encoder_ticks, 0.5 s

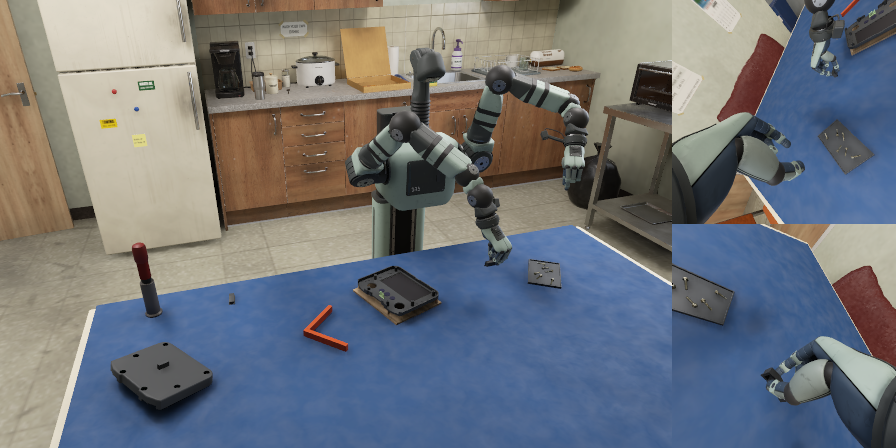R joints 137 -9 39 93 21 -20 -1, 502 57 870, -23 0 -97, 91 36 -21, 2, tips 13 28 104, 14 47 105, 6 38 53, -8 36 47. L joints 165 -3 -57 111 -67 -32 -31, 411 332 1038, -1 0 -100, -87 49 1, 13, tips 13 -21 104, 13 -58 105, 6 -37 62, -8 -34 55. Torso joints 604. Base. Camera 1583 -696 1615, -87 22 -44, 26 96 -3
3610,1951,2487,3102,2287,1823,2031,2,13,28,104,14,47,105,6,38,53,-8,36,47,3924,2009,1404,3316,1287,1681,1698,13,13,-21,104,13,-58,105,6,-37,62,-8,-34,55,604,0,0,2048

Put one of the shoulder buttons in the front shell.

3621,1953,2491,3098,2289,1807,2031,0,14,39,101,15,37,101,6,38,53,-8,36,47,3924,2009,1404,3316,1287,1682,1698,14,13,-21,105,12,-58,106,6,-37,62,-8,-34,55,604,0,0,2048
